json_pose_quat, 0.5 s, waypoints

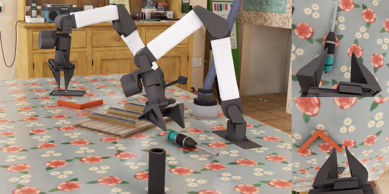R 492 -258 90, 6 -16 -98, 100 3 6, 26. L 290 301 67, -9 53 -84, 99 17 1, 66. Camera 938 1542 473, -40 -89 -22, -92 40 2
{"right": {"position": [0.492, -0.258, 0.090], "rotation": [0.079, 0.695, 0.714, -0.035], "gripper": 0.026}, "left": {"position": [0.290, 0.301, 0.067], "rotation": [0.213, -0.616, -0.735, -0.185], "gripper": 0.066}}

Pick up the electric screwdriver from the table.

{"right": {"position": [0.464, -0.389, 0.097], "rotation": [0.094, 0.759, 0.639, -0.078], "gripper": 0.019}, "left": {"position": [0.271, 0.279, 0.064], "rotation": [0.217, -0.611, -0.738, -0.186]}}
